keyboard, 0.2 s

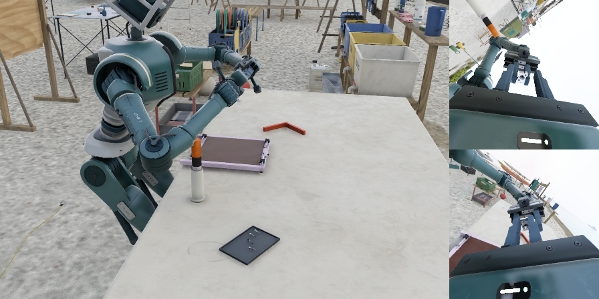R 43 409 1533, 17 0 99, 70 -71 -12, 17. L 64 424 1550, -17 0 -99, 69 -71 -12, 42. Base. Camera 738, 0 41 91, 100 -1 0

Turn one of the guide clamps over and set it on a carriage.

R> s4 x17 L> d1 w6
